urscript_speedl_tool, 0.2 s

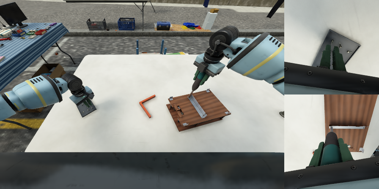R 298 372 390, 1 100 0, 48 0 -88, 33. L -348 563 361, 0 100 0, -59 0 -80, 7. Base. Camera 603, 0 78 62, 100 0 0

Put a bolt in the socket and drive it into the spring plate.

speedl(in_tool([-0.001, 0.001, 0.005, 0.00, 0.00, 0.00]), a=5) # right
rq_move(253) # right
speedl(in_tool([0.000, 0.000, 0.000, 0.00, 0.00, 0.00]), a=5) # left
rq_move(235) # left
set_base([0.000, 0.000, 0.00])
